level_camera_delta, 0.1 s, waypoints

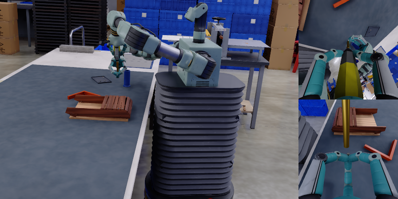R -162 536 1938, 1 57 -82, -87 41 28, 0, tips 0 -8 132, 7 4 132, -6 3 131. L -158 397 1862, -1 87 49, -89 -23 39, 27, tips 0 21 145, 18 -12 145, -18 -11 146. Base. Camera 652, 2 33 94, 100 -5 0

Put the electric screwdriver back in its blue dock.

R500500500500500500500t500502498i497498498m504499498 L496512507500490494485t499473485i468523473m533520475 B500500500
